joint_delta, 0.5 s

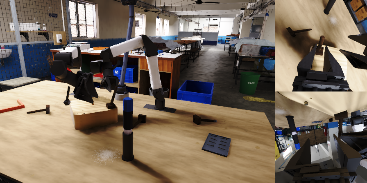R joints 31 48 45 61 28 -62, 442 87 914, -28 86 -42, -95 -32 -2, 74. L joints 59 11 99 76 134 -65, 333 131 931, 56 43 -71, 74 -65 19, 27. Camera 1135 604 1220, -88 -37 -30, -39 92 2

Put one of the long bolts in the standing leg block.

L559496437558550595493
